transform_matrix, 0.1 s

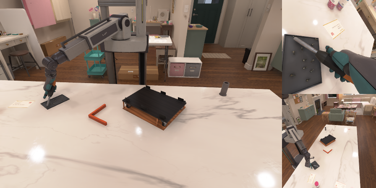R 534 -380 11, -19 35 -92, 16 -91 -38, 0, tips 65 96 79, 21 40 85, 5 33 79, -11 31 75, -28 38 72. Base. Camera 1412 296 573, -85 -8 -52, -9 100 -1
matrix: 0.970 0.157 -0.187 0.534 0.215 -0.911 0.351 -0.380 -0.115 -0.381 -0.917 0.011; gripper: 0.000; thumb: 0.065 0.096 0.079; index: 0.021 0.040 0.085; middle: 0.005 0.033 0.079; ring: -0.011 0.031 0.075; little: -0.028 0.038 0.072
base: 0.000 0.000 0.000

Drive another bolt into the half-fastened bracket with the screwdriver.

matrix: 0.939 0.268 -0.214 0.540 0.328 -0.887 0.327 -0.395 -0.102 -0.377 -0.921 0.011; thumb: 0.064 0.095 0.080; index: 0.021 0.039 0.079; middle: 0.005 0.032 0.072; ring: -0.011 0.032 0.069; little: -0.028 0.037 0.070
